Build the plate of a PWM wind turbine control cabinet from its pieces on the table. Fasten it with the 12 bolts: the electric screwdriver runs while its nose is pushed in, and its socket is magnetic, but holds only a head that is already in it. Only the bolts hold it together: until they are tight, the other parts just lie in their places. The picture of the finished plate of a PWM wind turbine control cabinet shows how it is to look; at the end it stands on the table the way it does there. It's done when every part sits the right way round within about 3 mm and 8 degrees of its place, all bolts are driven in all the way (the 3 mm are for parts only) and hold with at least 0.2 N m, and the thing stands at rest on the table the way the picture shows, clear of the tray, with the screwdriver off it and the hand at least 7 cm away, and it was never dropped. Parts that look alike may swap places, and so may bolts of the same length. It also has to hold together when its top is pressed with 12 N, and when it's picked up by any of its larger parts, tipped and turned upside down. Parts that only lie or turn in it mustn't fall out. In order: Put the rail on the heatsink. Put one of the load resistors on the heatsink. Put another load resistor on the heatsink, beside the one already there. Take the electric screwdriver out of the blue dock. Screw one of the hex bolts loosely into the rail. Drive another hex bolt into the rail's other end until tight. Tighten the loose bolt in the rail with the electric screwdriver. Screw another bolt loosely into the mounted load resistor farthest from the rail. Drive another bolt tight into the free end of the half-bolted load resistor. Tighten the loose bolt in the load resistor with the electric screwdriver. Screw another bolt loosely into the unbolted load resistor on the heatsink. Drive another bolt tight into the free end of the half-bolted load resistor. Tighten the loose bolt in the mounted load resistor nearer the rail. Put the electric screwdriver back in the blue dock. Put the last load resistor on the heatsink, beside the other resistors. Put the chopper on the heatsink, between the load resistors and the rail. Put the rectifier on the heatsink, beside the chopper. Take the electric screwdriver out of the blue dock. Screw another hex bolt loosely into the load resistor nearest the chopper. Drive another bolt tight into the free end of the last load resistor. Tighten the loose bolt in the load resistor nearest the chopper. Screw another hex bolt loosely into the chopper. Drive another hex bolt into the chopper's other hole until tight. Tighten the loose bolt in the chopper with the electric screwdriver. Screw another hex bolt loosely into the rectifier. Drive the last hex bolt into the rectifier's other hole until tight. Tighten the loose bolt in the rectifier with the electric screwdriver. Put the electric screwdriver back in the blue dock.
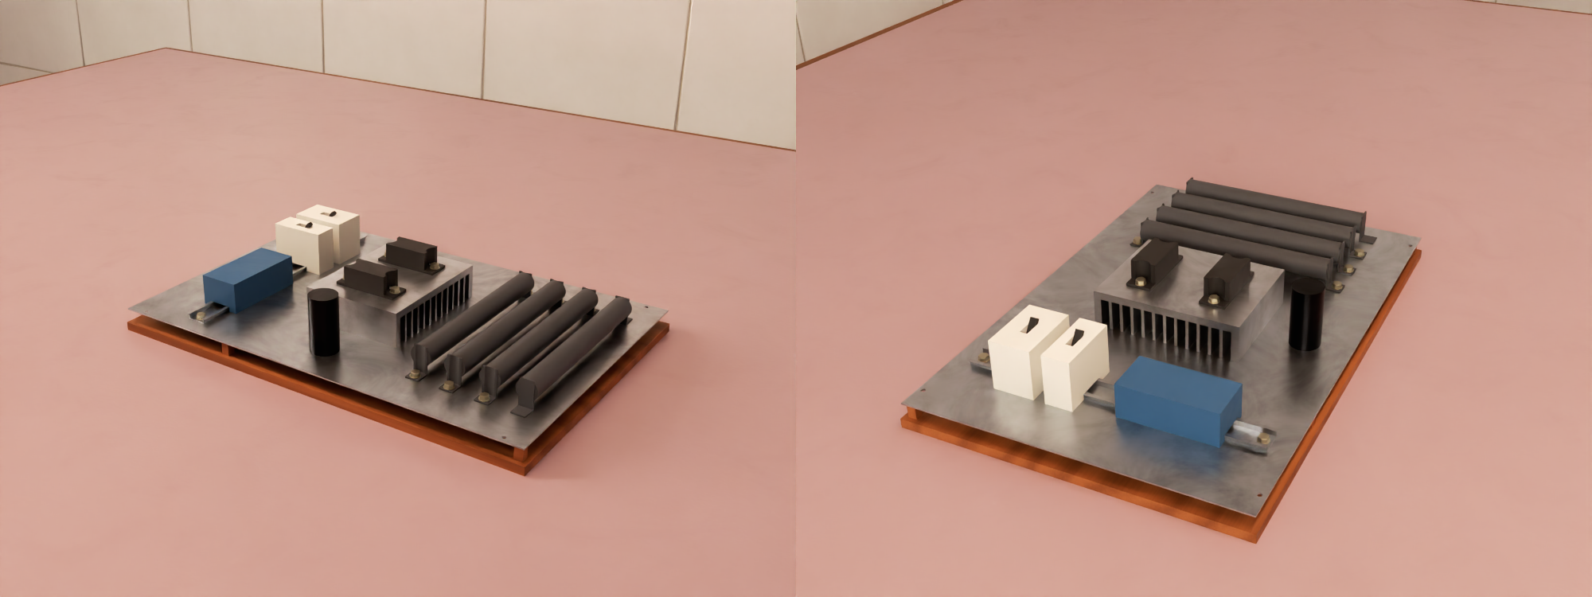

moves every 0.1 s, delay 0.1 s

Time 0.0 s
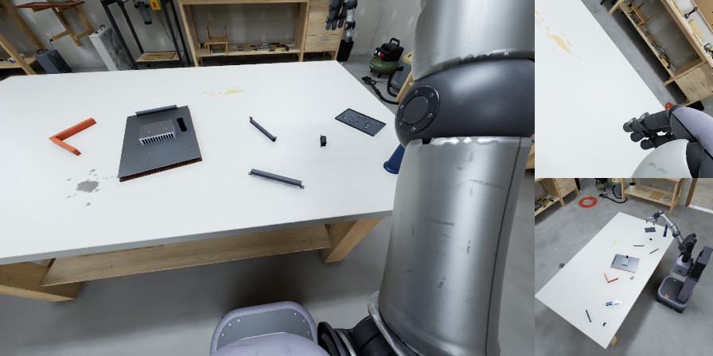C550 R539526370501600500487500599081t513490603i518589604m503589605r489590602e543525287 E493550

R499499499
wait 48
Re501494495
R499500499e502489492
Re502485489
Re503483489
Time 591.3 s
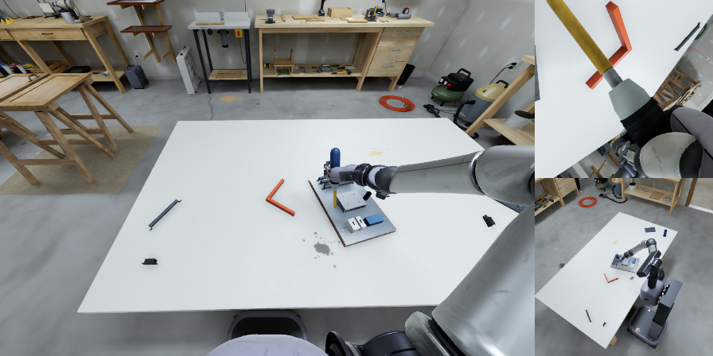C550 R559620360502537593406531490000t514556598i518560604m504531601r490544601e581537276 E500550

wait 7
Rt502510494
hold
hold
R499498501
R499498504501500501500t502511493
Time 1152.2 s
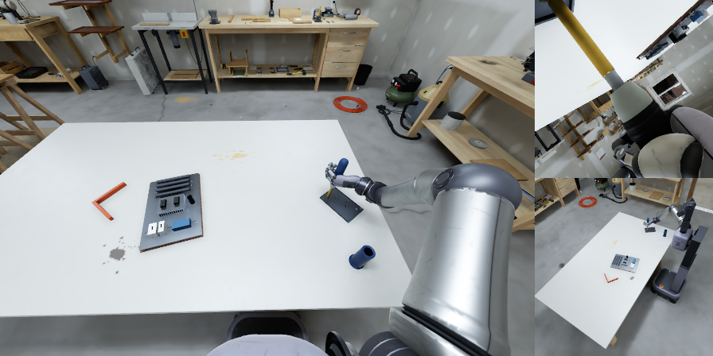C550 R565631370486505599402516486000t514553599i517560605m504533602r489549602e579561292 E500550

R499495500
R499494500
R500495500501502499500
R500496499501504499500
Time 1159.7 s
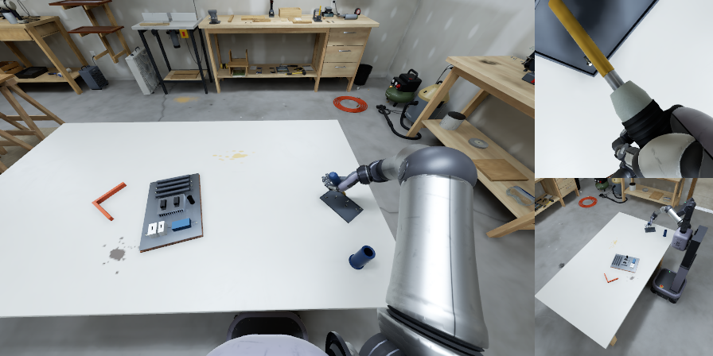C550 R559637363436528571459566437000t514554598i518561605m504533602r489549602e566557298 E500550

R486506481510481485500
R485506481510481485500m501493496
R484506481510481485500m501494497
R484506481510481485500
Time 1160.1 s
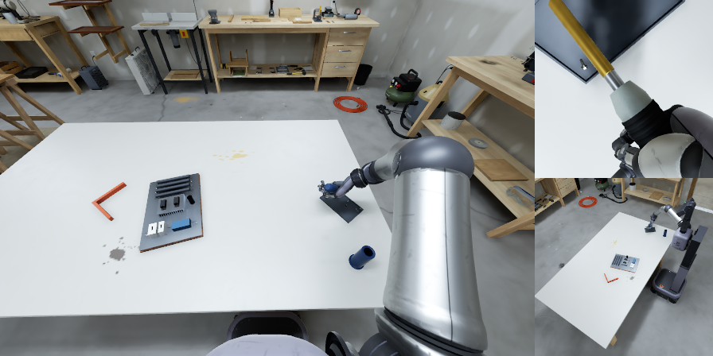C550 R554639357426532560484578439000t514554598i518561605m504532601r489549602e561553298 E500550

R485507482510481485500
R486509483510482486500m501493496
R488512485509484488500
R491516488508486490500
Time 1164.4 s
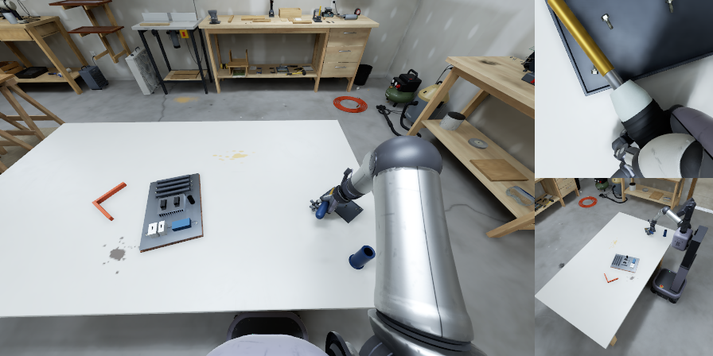C550 R547657350420544540530588463000t514554599i518561605m504533602r489549602e554555301 E500550

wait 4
R498499499
R496499498
R496498498502501503500
R497496499505504508500
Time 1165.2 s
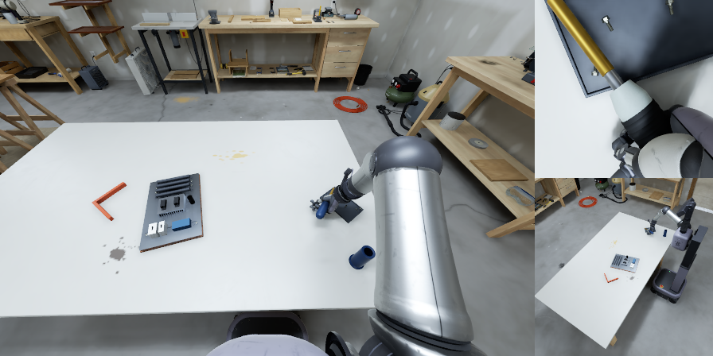C550 R547657350420544540530588463000t514554599i518561605m504533602r489549602e554555301 E500550

R500496500507505510500
R503496502505503508500
R503497502
R502498501501500502500t502517489
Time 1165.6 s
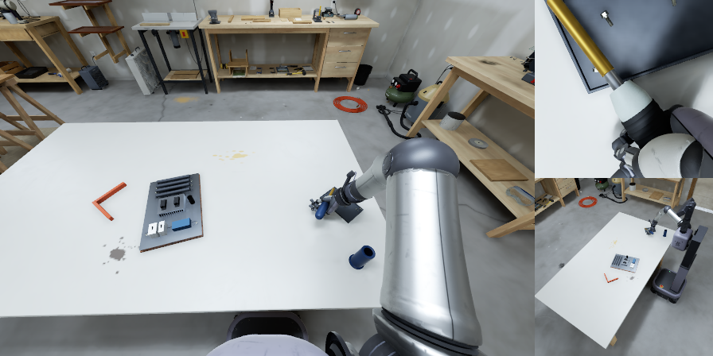C550 R547656351418534546521592468000t514554599i518561605m504533602r489549602e560555299 E500550

hold
hold
hold
R499499500
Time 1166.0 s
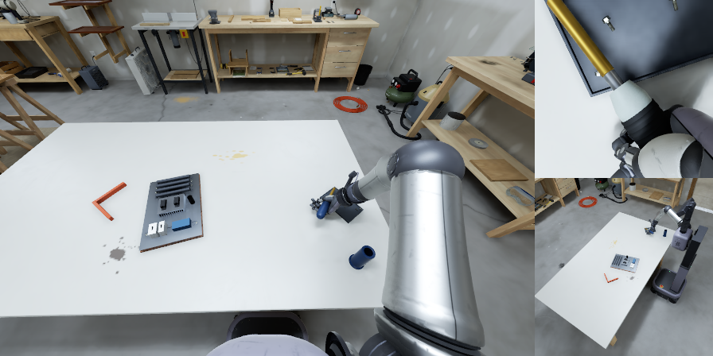C550 R548655351418533547519593469000t514554598i518561605m504533602r489549602e561556299 E500550

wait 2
R497499498
R496499497500500501500
R497498498503502505500
R499496499506504510500e527506492
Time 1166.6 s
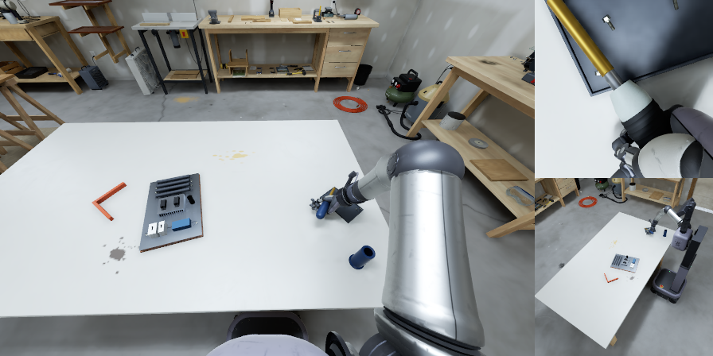C550 R547656351418532547519593469000t514554598i518561605m504533602r489549602e561556299 E500550

R502496501506504510500
R504497502
hold
Ri499494499
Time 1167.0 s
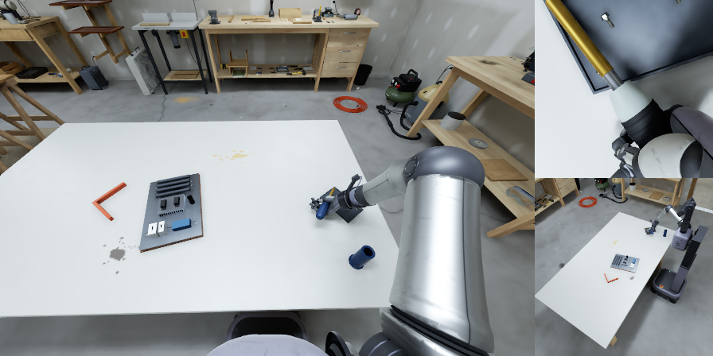C550 R548655351417522552509596474000t514554598i518561605m504533602r489549602e568557297 E500550

hold
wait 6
R499498499
R498497498t501516490
R497495496m501492495
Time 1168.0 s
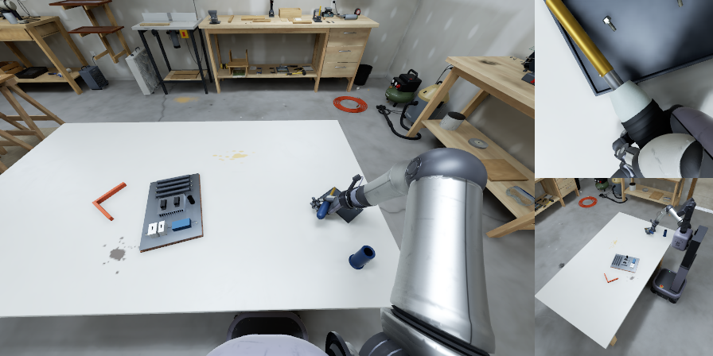C550 R548654352417521552508596475000t514554598i517561605m504533602r489549602e569558297 E500550

R496492494
R497486493
R498482493t502517489
R498482494i500495500
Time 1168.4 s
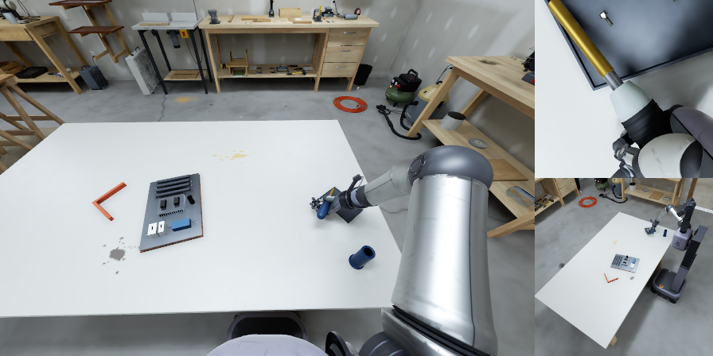C550 R548653350417521552508596474000t514554599i517561605m504533601r489549602e569556296 E500550

R498485495
R498490497
R499492498499502500500i500493499m501493496
R499490499497505501500t501516490
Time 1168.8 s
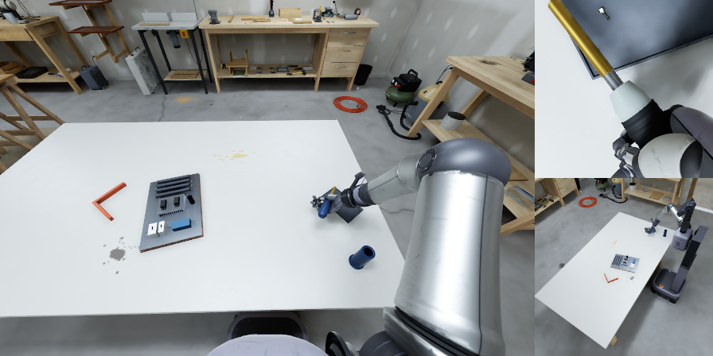C550 R547648349417521552508596474000t514554598i517562605m504533601r489549602e569551294 E500550

R500487500496508501500
R501484501494512502500i500494499
R503484502492516503500t502517489
R505486504490519505500
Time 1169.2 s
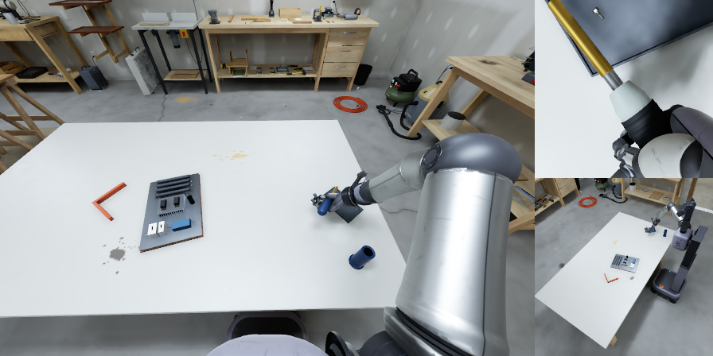C550 R548645349421522557504595470000t514554599i517561605m504533601r489549602e568548293 E500550

R506489504489520506500
R507491505489521506500
R507493506489522506500
R507493506489522506500
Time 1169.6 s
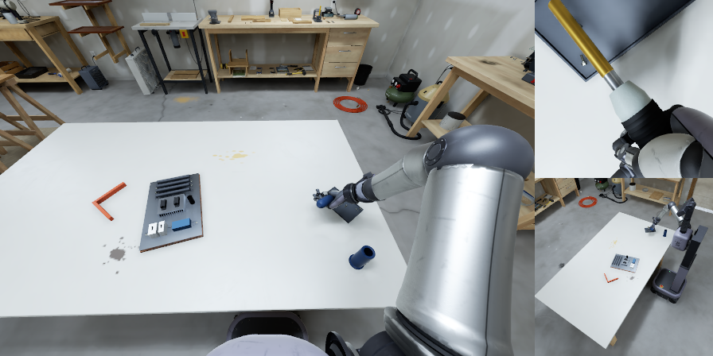C550 R550641351433524570491591460000t514554598i517561605m504533601r489549602e566545292 E500550

R507493506490522506500
R507492506490521506500
R508492506489521506500
R508491507489521506500
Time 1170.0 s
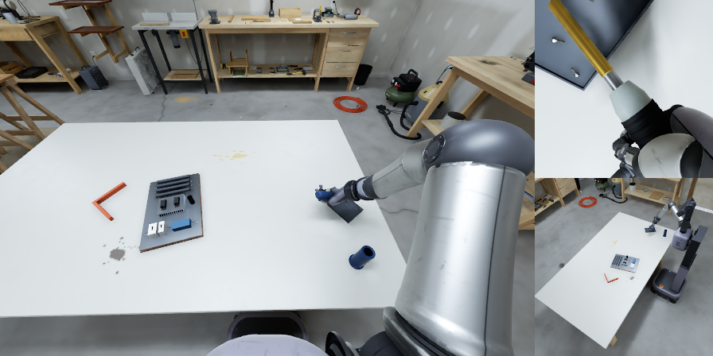C550 R553640354450529582474585454000t514554598i517561605m504533601r489549602e564543291 E500550

R508491507490522507500
R507492507491522508500t501516490
R507492506492522509500
R508493506494521510500
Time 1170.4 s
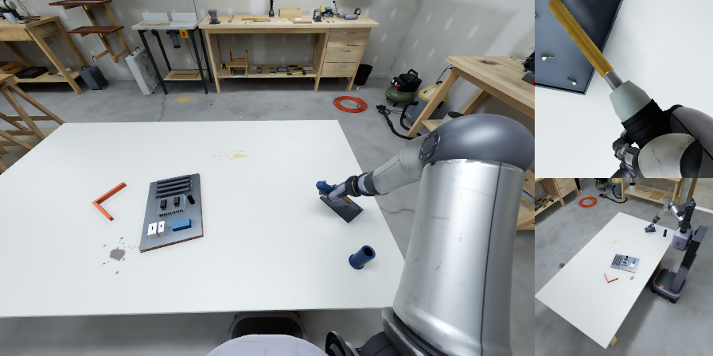C550 R557638357468535588457577453000t514554598i517561605m504533601r489549602e561541291 E500550

R508493506495521511500t502517489
R508493506497521512500e512499494
R507493506497521512500
R506492506497522512500
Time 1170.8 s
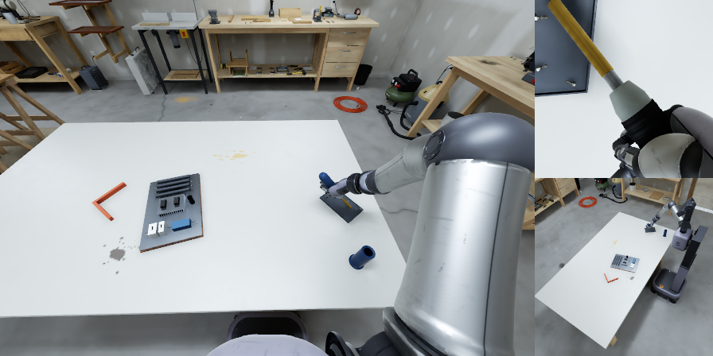C550 R560636359485538591438568461000t514554598i517561605m504533601r489549602e563540290 E500550

R506492506497522512500
R506492506497522512500
R507493507497521512500t501516490
R507493507498521512500
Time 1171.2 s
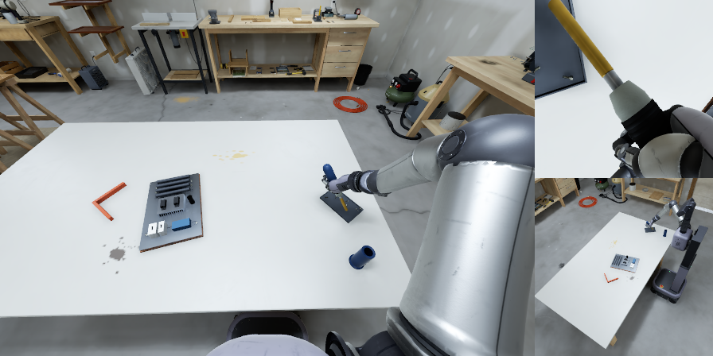C550 R563634361502539592422558477000t514554598i517561605m504533601r489549602e566539289 E500550

R507493507498521512500
R507492507498521512500
R507492506497520511500t502517489
R505493505498516510500
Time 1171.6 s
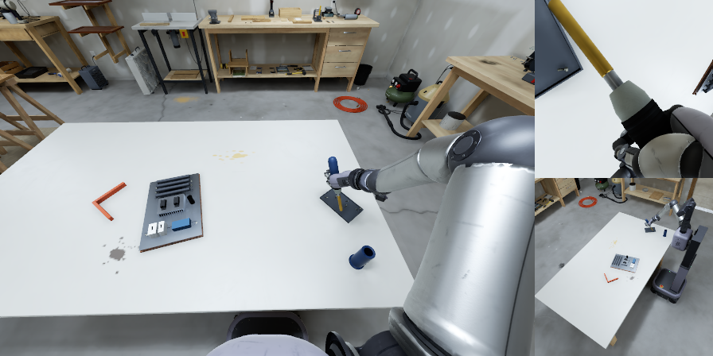C550 R566632364518543589412546495000t514554599i517561605m504533601r489549602e568539287 E500550

R504495503498512507500
R502496502499508505500
hold
hold
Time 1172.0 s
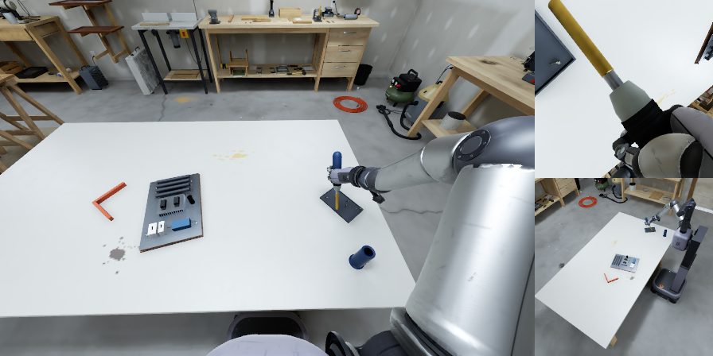C550 R568631365527546584408538508000t514554598i517561605m504533601r489549602e568539287 E500550

hold
hold
hold
hold
Rt501516490
hold
hold
hold
Rt502517489
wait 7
Rt501516490
hold
hold
hold
R500499498501500501500t502517489
R502498497503501501500
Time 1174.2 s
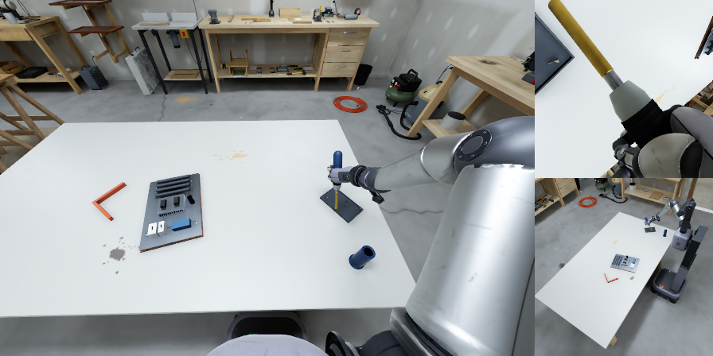C550 R568631366528547584408537510000t514554599i517561605m504533601r489549602e568539287 E500550

R506498494507502502500e513503495
R510497491511503503500
R515497489516504503500
R518497487519505504500
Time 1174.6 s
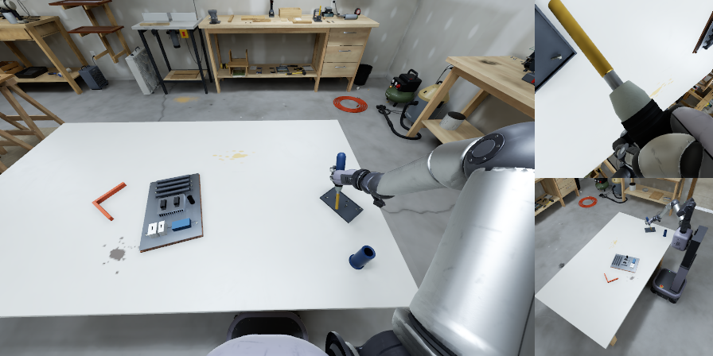C550 R571631364528540587407534515000t514554598i517561605m504533601r489549602e572540285 E500550

R520498487521506504500
R520498487521506504500
R520498487520506504500
R516497489517505503500t501516490
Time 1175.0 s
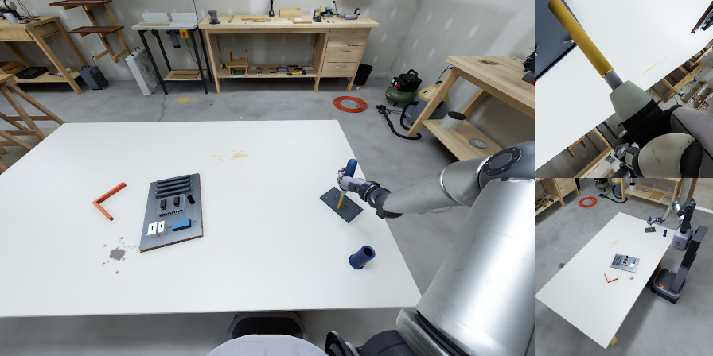C550 R577630361532522592407525527000t514554598i517561605m504533601r489549602e579544284 E500550

R512497491513504503500
R506497494
R502498496504501501500m501494496
Rt502517489
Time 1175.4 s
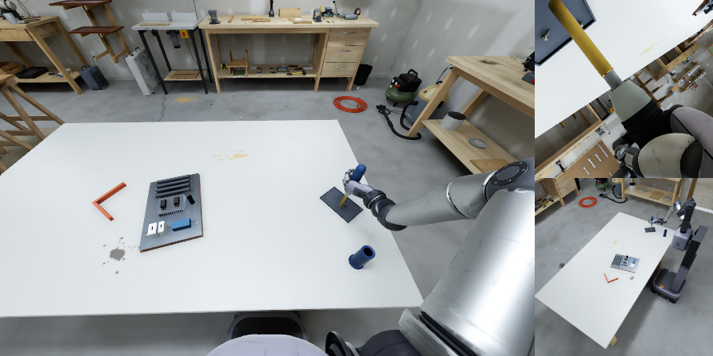C550 R581629358536510593407518534000t514554599i517561605m504533601r489549602e584549282 E500550

hold
Rm501494497
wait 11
R499499499
R499500499t501516490
R498501499
R498501499
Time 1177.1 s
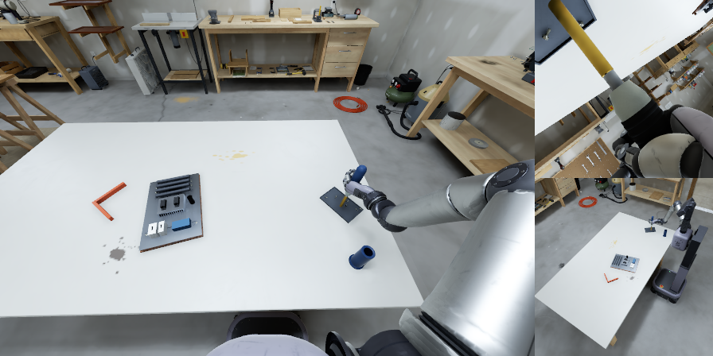C550 R581629358536509593408517534000t514554598i517561605m504533602r489549602e585549282 E500550

hold
Rt502517489
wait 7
R499499500t501516490
R499500500
R499502500
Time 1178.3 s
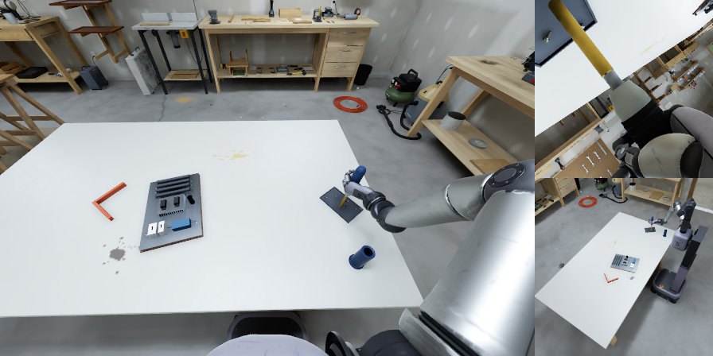C550 R581630358536509593408517534000t514554598i517561605m504533602r489549602e585550282 E500550

R499502499500500499500
Rt502517489
R499500499
hold
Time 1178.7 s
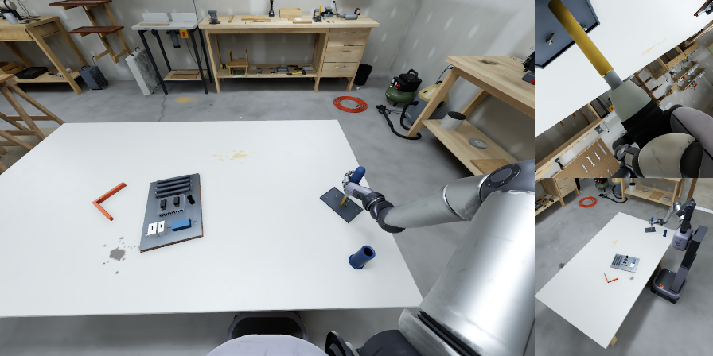C550 R581631358536508593408518534000t514554599i517561605m504533602r489549602e585551283 E500550

hold
Rt502516490
Rm501493496
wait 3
R499497499
R499496499
R499492498
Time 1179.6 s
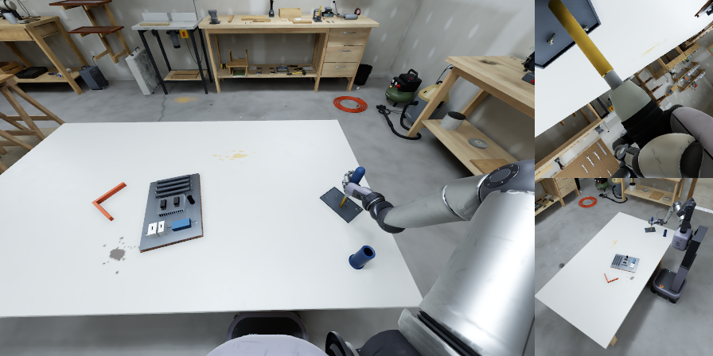C550 R581631358536508593408518534000t514554599i517561605m504533602r489549602e585551283 E500550

R500489498
R499489498
R499490499
hold
